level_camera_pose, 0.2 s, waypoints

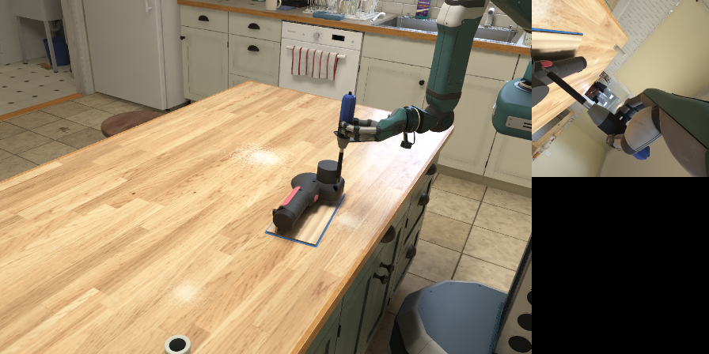R 218 411 1051, -94 1 34, -34 -1 -94, 26, tips 15 27 124, 24 68 126, 7 68 126. Base. Camera 653, 2 47 88, 100 -4 0
R554603513406501534466499406026t500500500i500500500m500500500 B500500500

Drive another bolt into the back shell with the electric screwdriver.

R555604514406502535465499406011t502530488i498484495m499486495
